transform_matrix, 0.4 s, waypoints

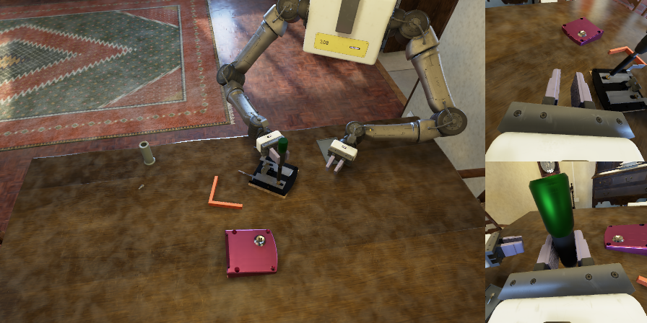R 588 -79 192, 64 77 2, 77 -64 0, 29. L 526 104 131, 93 -25 -29, -26 -97 0, 22. Base. Camera 1345 79 1095, -59 -24 -77, -36 93 -1
right matrix: -0.012 0.767 0.642 0.588 -0.015 -0.642 0.767 -0.079 1.000 0.000 0.019 0.192; gripper: 0.029
left matrix: 0.279 -0.258 0.925 0.526 -0.075 -0.966 -0.247 0.104 0.957 -0.001 -0.289 0.131; gripper: 0.022
base: 0.000 0.000 0.000

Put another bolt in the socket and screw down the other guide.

right matrix: -0.013 0.767 0.641 0.587 -0.016 -0.642 0.767 -0.080 1.000 0.000 0.020 0.190; gripper: 0.018
left matrix: 0.279 -0.258 0.925 0.527 -0.075 -0.966 -0.247 0.104 0.957 -0.001 -0.289 0.131
